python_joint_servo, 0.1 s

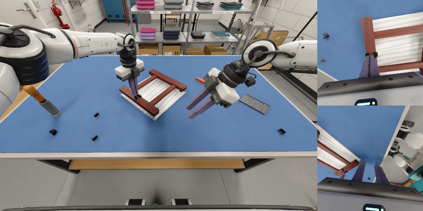R joints 114 52 -117 111 -60 57 136, 430 -130 167, 0 46 -89, -100 -1 -1, 34. L joints 100 7 -124 46 -59 76 -101, 614 125 102, -1 0 -100, 74 -67 -1, 4. Torso joints 317. Base. Camera 148 0 524, 66 0 -75, -1 -100 0
right.servo_j([1.995, 0.905, -2.048, 1.931, -1.051, 0.989, 2.377])
right.gripper.move(0.034)
left.servo_j([1.751, 0.126, -2.157, 0.802, -1.033, 1.322, -1.755])
left.gripper.move(0.004)
torso.move(0.317)
base.move(0.000, 0.000, 0.000)

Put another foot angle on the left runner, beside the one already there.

left.servo_j([1.741, 0.108, -2.153, 0.766, -1.031, 1.332, -1.767])
left.gripper.move(0.032)
